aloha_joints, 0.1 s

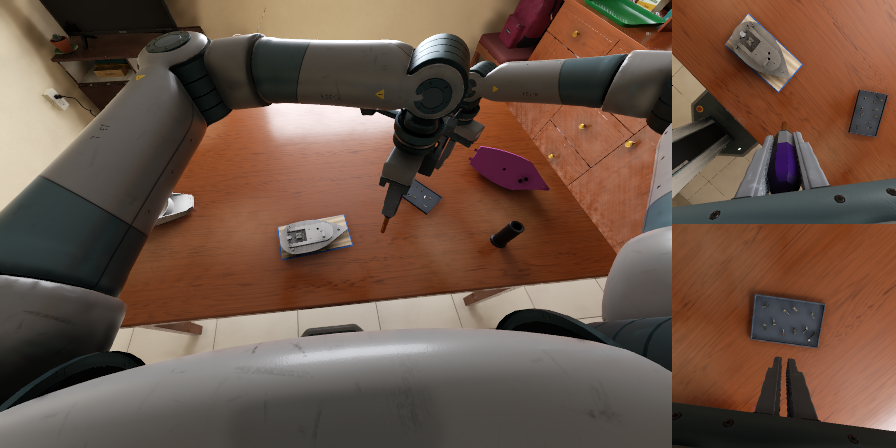R joints 94 48 -117 86 -85 67 -93, 652 -388 107, -1 0 -100, 78 62 0, 8. L joints 89 -5 -84 107 -89 97 -11, 404 -154 264, 0 0 -100, 84 -55 0, 29. Torso joints 735. Base. Camera 124 -10 683, 50 -5 -86, -9 -100 0
[1.554, -0.088, -1.459, 1.873, -1.561, 1.691, -0.186, 0.23, 1.646, 0.846, -2.034, 1.496, -1.485, 1.171, -1.621, 0.06, 0.735, 0.000, 0.000, 0.000]

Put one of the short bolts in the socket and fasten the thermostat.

[1.555, -0.088, -1.458, 1.873, -1.560, 1.691, -0.186, 0.15, 1.621, 0.840, -2.036, 1.485, -1.502, 1.145, -1.633, 0.07, 0.735, 0.000, 0.000, 0.000]
